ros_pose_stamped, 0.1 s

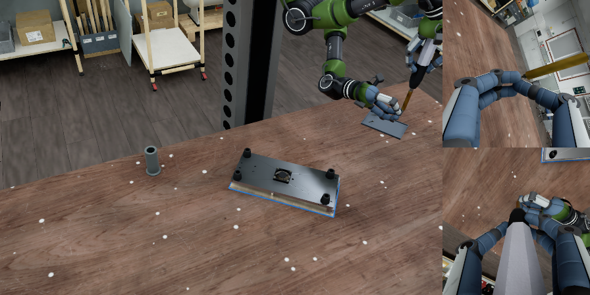R 645 -59 1136, 1 0 -100, -80 -60 -1, 19, tips 0 -17 145, 12 21 146, -12 18 146. L 645 -66 975, 93 30 -20, 33 -45 83, 0, tips 0 4 129, 12 -3 130, -12 -4 131. Base. Camera 1071 -1044 1683, -59 44 -68, 59 81 2
right_pose: {position: {x: 0.6449, y: -0.0592, z: 1.1356}, orientation: {x: -0.895, y: 0.445, z: -0.005, w: 0.002}}
right_gripper: {position: 0.0188}
right_thumb: {thumb_x: 0.0000, thumb_y: -0.0166, thumb_z: 0.1446}
right_index: {index_x: 0.0115, index_y: 0.0205, index_z: 0.1456}
right_middle: {middle_x: -0.0115, middle_y: 0.0181, middle_z: 0.1456}
left_pose: {position: {x: 0.6451, y: -0.0664, z: 0.9746}, orientation: {x: 0.612, y: 0.477, z: 0.593, w: 0.216}}
left_gripper: {position: 0.0000}
left_thumb: {thumb_x: 0.0000, thumb_y: 0.0039, thumb_z: 0.1285}
left_index: {index_x: 0.0115, index_y: -0.0030, index_z: 0.1305}
left_middle: {middle_x: -0.0115, middle_y: -0.0044, middle_z: 0.1308}
base: {forward: 0.0000, left: 0.0000, turn_left: 0.000}

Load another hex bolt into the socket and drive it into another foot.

right_pose: {position: {x: 0.6448, y: -0.0600, z: 1.1468}, orientation: {x: -0.898, y: 0.440, z: -0.008, w: 0.001}}
right_gripper: {position: 0.0038}
right_thumb: {thumb_x: 0.0000, thumb_y: 0.0114, thumb_z: 0.1296}
right_index: {index_x: 0.0115, index_y: -0.0046, index_z: 0.1346}
right_middle: {middle_x: -0.0115, middle_y: -0.0048, middle_z: 0.1357}
left_pose: {position: {x: 0.6448, y: -0.0661, z: 0.9751}, orientation: {x: 0.612, y: 0.477, z: 0.593, w: 0.216}}
left_thumb: {thumb_x: 0.0000, thumb_y: 0.0029, thumb_z: 0.1285}
left_index: {index_x: 0.0115, index_y: -0.0020, index_z: 0.1295}
left_middle: {middle_x: -0.0115, middle_y: -0.0033, middle_z: 0.1305}
base: {forward: 0.0000, left: 0.0002, turn_left: 0.000}
